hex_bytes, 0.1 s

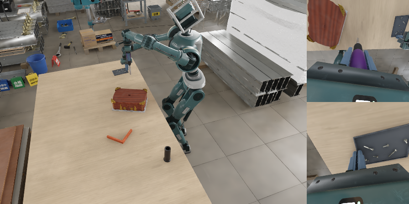R -289 1169 1907, -2 100 -1, -93 -2 -38, 3. L -215 870 1586, 0 100 0, -7 0 100, 35. Base. Camera 1185, -1 65 76, 100 2 0

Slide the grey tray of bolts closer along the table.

80B79F7FF800800800FFF800800800800800800FFF800800800
